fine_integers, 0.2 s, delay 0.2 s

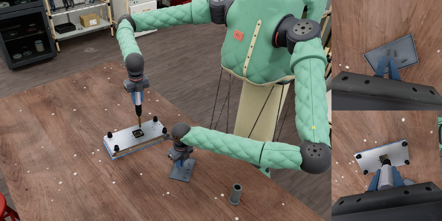R 684 -180 238, 0 0 -100, -98 19 0, 29. L 669 133 35, 0 0 -100, -100 2 0, 11. Base. Camera 1261 790 1061, -48 -62 -62, -79 61 0
68368,-18024,23826,-20044,24185,71,2919,66853,13302,3487,21985,-22403,-30,1124,0,0,0

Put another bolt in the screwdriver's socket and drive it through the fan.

68267,-18064,23642,-20055,24192,43,1893,66843,13299,3500,21985,-22403,-31,1124,-1,-7,2
